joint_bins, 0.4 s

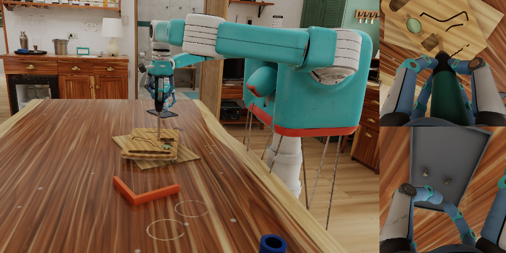R joints 33 83 -44 93 -93 75 15, 410 -519 795, 0 3 -100, -100 -3 0, 7, tips 0 -10 111, 96 0 109, 0 10 111, -92 0 112. L joints 99 15 -74 72 -85 86 79, 452 -70 948, 2 -7 -100, 100 3 1, 21, tips 0 18 122, 17 0 122, 0 -17 122, -17 0 122. Torso joints 393. Base. Camera 477 953 1166, -12 -95 -30, -99 12 5

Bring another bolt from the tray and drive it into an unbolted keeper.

127 125 127 126 126 127 127 15 128 128 128 128 128 128 128 128 128 128 128 128 128 128 122 128 131 122 127 11 128 128 128 128 128 128 128 128 128 128 128 128 133 128 128 128
